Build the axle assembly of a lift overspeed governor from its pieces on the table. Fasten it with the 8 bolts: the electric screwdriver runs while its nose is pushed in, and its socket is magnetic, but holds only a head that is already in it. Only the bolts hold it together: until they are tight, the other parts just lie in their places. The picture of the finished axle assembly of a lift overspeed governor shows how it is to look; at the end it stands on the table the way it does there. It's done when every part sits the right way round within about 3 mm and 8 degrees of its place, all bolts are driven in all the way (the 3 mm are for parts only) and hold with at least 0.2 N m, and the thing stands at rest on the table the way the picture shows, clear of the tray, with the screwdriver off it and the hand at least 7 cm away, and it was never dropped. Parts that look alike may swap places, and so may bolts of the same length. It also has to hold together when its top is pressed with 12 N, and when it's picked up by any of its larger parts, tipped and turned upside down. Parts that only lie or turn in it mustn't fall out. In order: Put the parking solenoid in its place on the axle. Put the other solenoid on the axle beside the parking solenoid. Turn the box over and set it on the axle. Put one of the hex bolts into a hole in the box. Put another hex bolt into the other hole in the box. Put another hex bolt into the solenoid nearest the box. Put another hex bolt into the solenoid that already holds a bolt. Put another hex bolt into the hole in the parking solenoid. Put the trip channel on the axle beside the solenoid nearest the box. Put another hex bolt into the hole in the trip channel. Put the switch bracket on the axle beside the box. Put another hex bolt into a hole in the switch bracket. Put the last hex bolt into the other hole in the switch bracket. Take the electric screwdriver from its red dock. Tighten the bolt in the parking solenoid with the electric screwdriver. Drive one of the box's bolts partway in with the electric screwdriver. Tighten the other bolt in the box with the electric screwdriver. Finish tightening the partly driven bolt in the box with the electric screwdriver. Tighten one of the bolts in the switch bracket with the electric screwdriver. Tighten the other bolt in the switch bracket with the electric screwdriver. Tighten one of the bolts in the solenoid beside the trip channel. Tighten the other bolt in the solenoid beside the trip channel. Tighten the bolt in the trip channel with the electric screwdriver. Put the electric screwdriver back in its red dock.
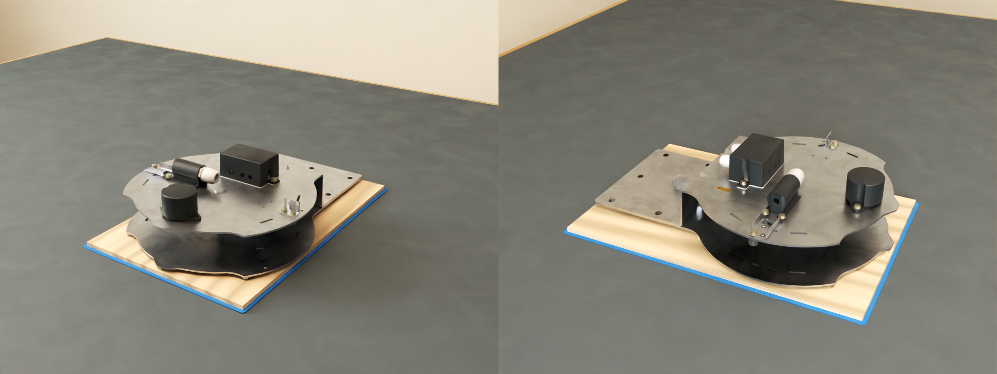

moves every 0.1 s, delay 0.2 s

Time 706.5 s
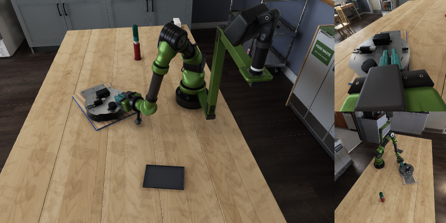C541 R443672474429526566568499573011e509584441

hold
Re497498503
hold
hold
hold
hold
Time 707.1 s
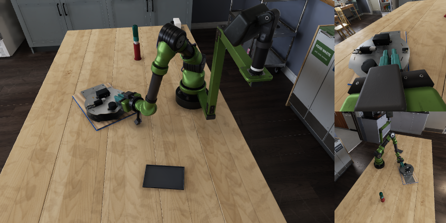C541 R443672474430526566568499573011e508584441

R500500500500499500489
hold
R500500500500500500500
hold
hold
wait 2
